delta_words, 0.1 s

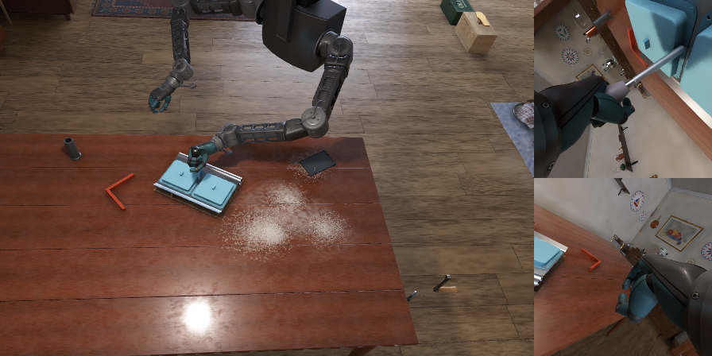R -384 1273 1276, -28 91 -32, -59 -42 -68, 3, tips 17 34 107, 18 60 108, 7 43 74, -10 41 66. L -190 1247 943, -18 6 -98, 98 -5 -18, 0, tips 36 -62 103, 20 -34 72, 6 -33 71, -9 -30 66. Base. Camera 1419, 6 80 59, 100 -8 0

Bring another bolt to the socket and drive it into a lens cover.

R right 0 close 1t500500500i500500500m500499500r500500500 L left 2 near 2 tipleft 1t499498499i502490486m500489489r499490486 B500500500
